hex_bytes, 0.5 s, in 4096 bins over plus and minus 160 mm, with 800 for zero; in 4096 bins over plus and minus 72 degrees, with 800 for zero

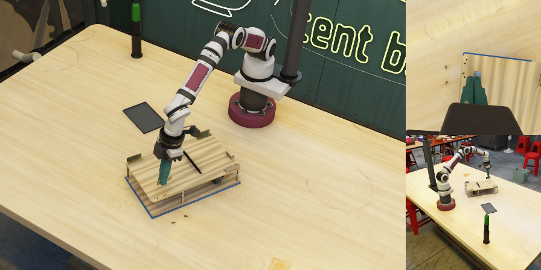R -52 1185 1143, -14 99 -8, -54 -1 84, 0. Camera 1301, 4 66 75, 100 -5 0

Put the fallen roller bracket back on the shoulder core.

8AC71A9347FF80381BFFF
